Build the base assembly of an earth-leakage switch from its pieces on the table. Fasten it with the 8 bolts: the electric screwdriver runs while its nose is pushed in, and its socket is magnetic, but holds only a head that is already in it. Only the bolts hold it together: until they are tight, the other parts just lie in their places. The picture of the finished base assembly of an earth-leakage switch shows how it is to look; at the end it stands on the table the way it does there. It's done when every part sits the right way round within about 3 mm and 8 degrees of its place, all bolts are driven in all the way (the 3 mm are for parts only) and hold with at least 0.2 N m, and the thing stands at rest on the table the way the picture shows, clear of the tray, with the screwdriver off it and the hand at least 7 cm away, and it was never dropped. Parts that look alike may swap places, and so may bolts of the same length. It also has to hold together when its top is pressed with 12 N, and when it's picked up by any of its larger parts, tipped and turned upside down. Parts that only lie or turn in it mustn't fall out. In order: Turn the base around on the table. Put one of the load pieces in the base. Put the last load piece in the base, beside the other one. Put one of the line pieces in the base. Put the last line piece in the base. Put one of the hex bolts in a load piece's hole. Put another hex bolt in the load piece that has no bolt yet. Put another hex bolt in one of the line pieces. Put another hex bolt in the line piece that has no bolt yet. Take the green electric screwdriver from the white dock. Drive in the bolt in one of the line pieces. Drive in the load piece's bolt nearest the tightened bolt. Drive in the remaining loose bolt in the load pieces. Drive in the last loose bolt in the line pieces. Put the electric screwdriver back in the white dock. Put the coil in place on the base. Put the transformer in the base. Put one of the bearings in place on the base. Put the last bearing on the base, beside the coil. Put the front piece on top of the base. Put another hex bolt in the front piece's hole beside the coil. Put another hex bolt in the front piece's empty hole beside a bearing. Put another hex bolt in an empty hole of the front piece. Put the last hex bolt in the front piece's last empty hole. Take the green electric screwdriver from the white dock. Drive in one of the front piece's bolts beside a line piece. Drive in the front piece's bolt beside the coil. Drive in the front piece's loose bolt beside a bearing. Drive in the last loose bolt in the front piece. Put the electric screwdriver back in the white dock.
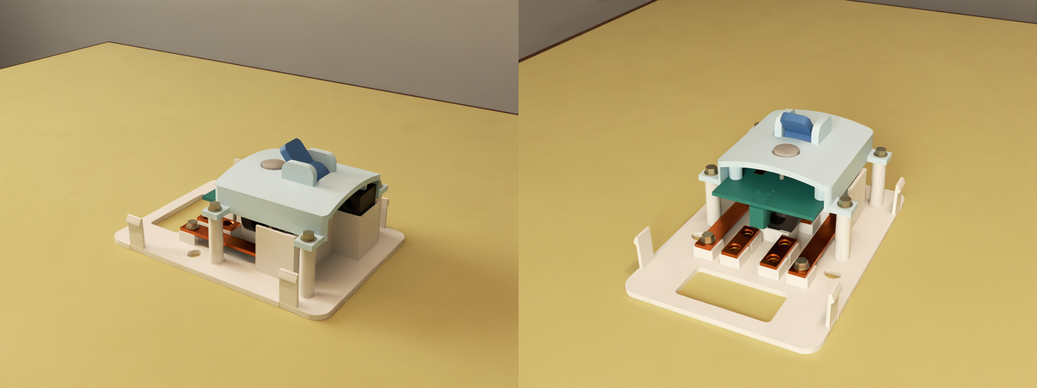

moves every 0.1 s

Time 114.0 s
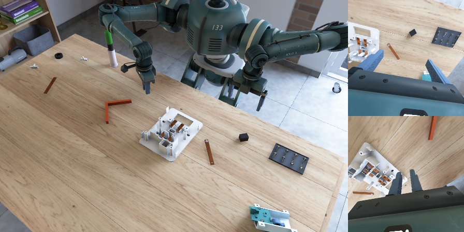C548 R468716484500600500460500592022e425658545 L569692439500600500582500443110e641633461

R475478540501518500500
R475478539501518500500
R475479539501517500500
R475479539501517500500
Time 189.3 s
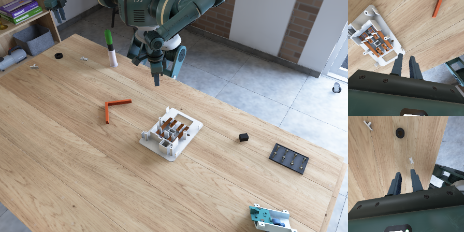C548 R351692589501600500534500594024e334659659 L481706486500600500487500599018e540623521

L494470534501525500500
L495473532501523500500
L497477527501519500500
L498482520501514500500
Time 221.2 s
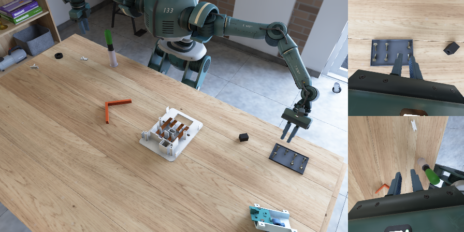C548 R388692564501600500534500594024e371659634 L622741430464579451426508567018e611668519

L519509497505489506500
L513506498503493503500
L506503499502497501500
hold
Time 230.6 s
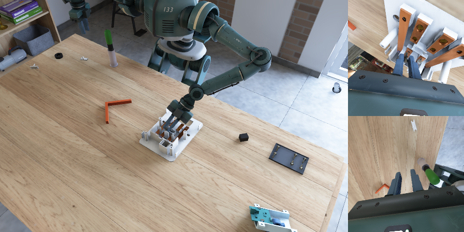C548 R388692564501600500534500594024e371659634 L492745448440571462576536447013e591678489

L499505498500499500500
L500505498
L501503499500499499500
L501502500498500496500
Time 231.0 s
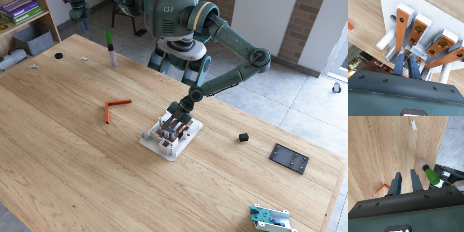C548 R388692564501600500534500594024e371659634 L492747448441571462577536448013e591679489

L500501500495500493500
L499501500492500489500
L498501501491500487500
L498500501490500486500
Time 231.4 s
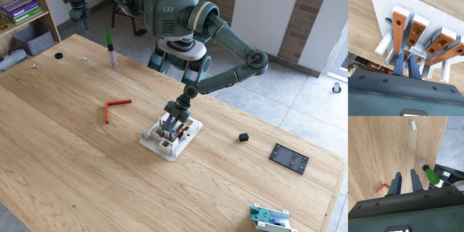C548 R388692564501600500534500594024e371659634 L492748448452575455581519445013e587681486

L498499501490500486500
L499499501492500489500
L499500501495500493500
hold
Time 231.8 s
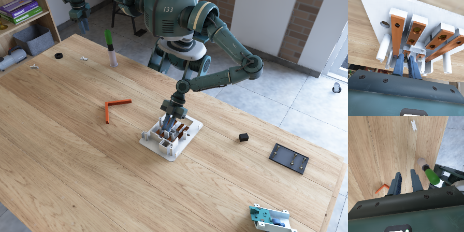C548 R388692564501600500534500594024e371659634 L491747448463576446583500444013e583684483

hold
L499500500500500500500
hold
hold
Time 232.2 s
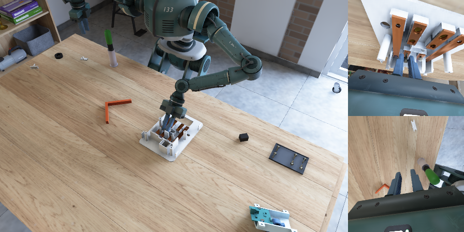C548 R388692564501600500534500594024e371659634 L491747448464576446583499444013e582684483

hold
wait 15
L501500500
L501501500
L500503500
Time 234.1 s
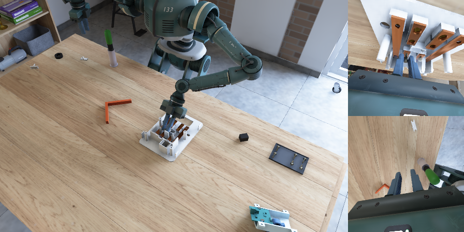C548 R388692564501600500534500594024e371659634 L491748448464576446583499444013e582684483

L500503500
L500502500
L500501500
hold
hold
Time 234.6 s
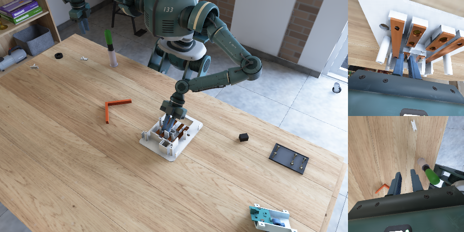C548 R388692564501600500534500594024e371659634 L491748448464576446583499444013e582684483

hold
hold
L500500500500500500515
L500500500500500500506
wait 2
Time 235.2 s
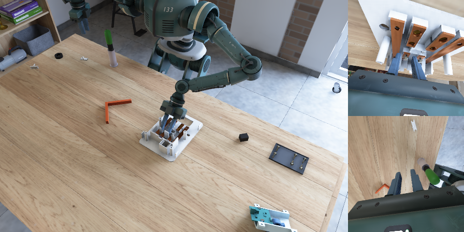C548 R388692564501600500534500594024e371659634 L491748448464576446583499444028e582684483

hold
hold
hold
hold
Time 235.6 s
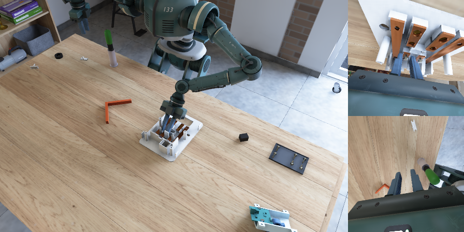C548 R388692564501600500534500594024e371659634 L491748448464576446583499444019e582684483

L500499501
L500498501
L501496502
L502493503
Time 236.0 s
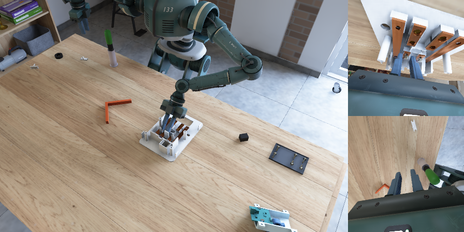C548 R388692564501600500534500594024e371659634 L491747449464576446583499444019e582684483

L504488505
L506483507
L506482509
L504485507
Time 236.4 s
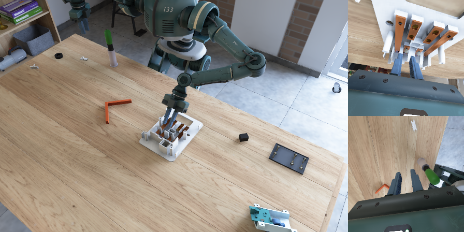C548 R388692564501600500534500594024e371659634 L494740452464576446583499444019e585681485

L503490505
hold
hold
L500500500
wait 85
L500500499500500500503
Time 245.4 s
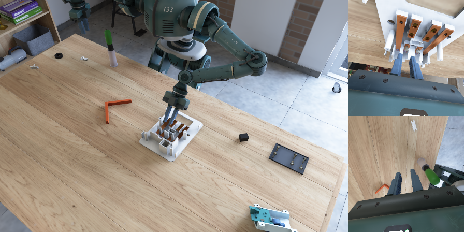C548 R388692564501600500534500594024e371659634 L494739453464576446583499444019e587680485

L503498499501498501500
L507496498502496503497
L514493497503492505500
L521491495505489508500
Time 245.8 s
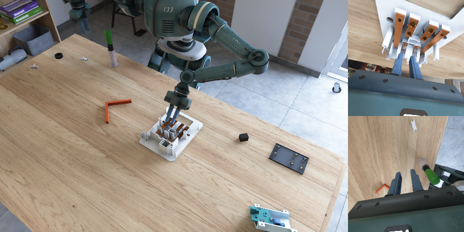C548 R388692564501600500534500594024e371659634 L497737452465576445586503449018e589678487

L528488493508485511500
L534487492510481514500
L537487491511478515500
L539489490511478515500
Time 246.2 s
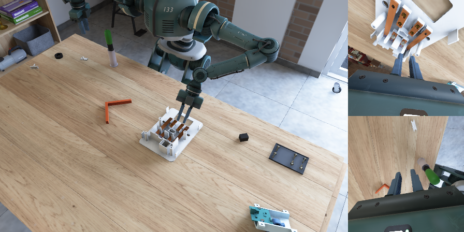C548 R388692564501600500534500594024e371659634 L511732449465576446593526475018e600670498

L539491490511478515500e522484532
L539493490511478515500
L539495491511478515500
L539497491510478515500
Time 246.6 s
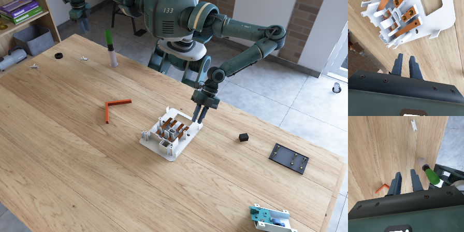C548 R388692564501600500534500594024e371659634 L527729445465577447587548511018e608663511

L539499491510477515500
L539499491511477515500e509493523
L539500491511478515500
L538501490511478515500
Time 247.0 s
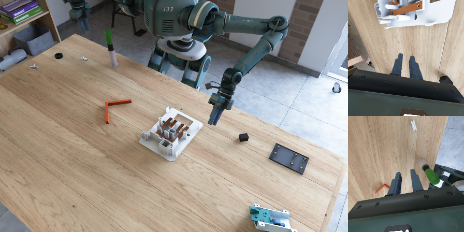C548 R388692564501600500534500594024e371658634 L544728442465577447565561545018e612659521

L539503491511478515500
L539502491511478515500
L539502491511478515500
L538503490511477515500e503504510
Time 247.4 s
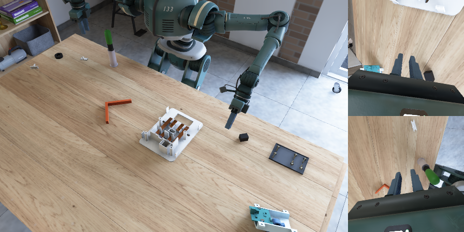C548 R388692564501600500534500594024e371658634 L561729438465578448532562572018e613657527

L538503490511477514500
L539504491511478514500
L539505491511478515500
L539506491511477515500
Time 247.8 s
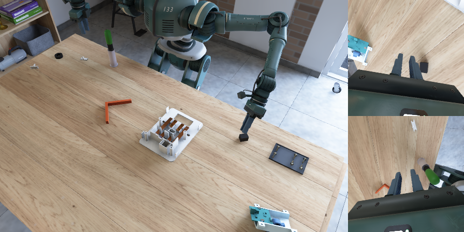C548 R388692564501600500534500594024e371658634 L577731434464578449492552585018e614660530

L538507491511477514500
L538509490511477514500
L538511490511477514500e499511493
L539513491511477514500
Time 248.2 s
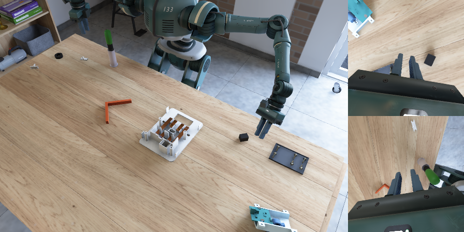C548 R388692564501600500534500594024e371659634 L593735430465579450454532583018e614663527

L538514491510478514500
L537516491510479513500
L532516492509482511500
L526513494507485509500
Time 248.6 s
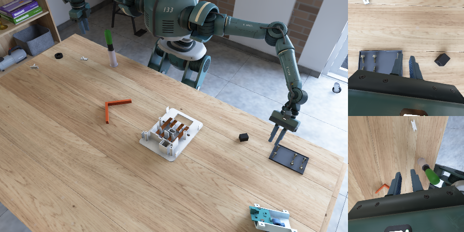C548 R388692564501600500534500594024e371659634 L608741427464579451427509568018e612668521

L518508496505489506500
L512505498503493504500
L506503499
L502501499500499500500
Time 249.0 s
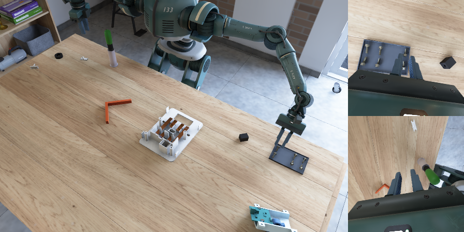C548 R388692564501600500534500594024e371659634 L614744426464579451419500559018e611669517

hold
hold
hold
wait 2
L500501500
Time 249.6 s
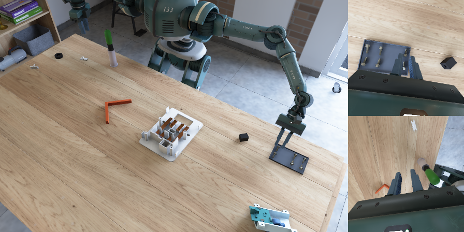C548 R388692564501600500534500594024e371659634 L614744425464579451419500559018e611669517

L498506498
L497510495
L495514493
L494516492501500500500
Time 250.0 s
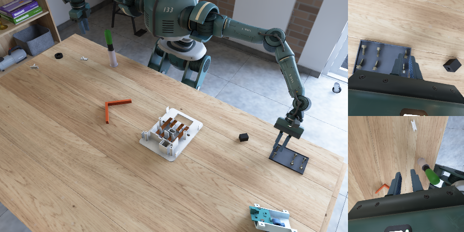C548 R388692564501600500534500594024e371659634 L613748423464579451419500559018e609671514

L494514492
L496510494500500500500
L498506496
L499503497
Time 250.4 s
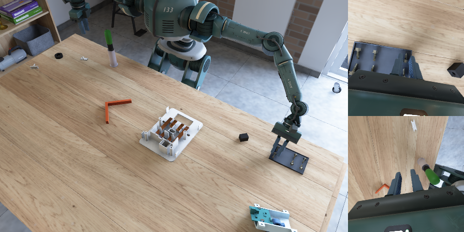C548 R388692564501600500534500594024e371659634 L611752421464580451419500559018e607672509

L501502498
L503501497
L504500497
L504500497
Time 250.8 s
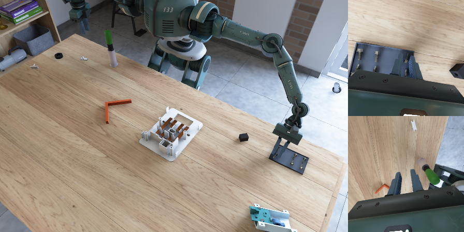C548 R388692564501600500534500594024e371659634 L612752420464580451419500559018e606672507

L504500497
L503500497
L503500498
L502500499
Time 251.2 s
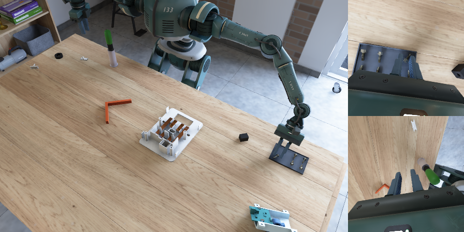C548 R388692564501600500534500594024e371659634 L614752419464580451419500559018e605672505

L501500499
hold
hold
hold
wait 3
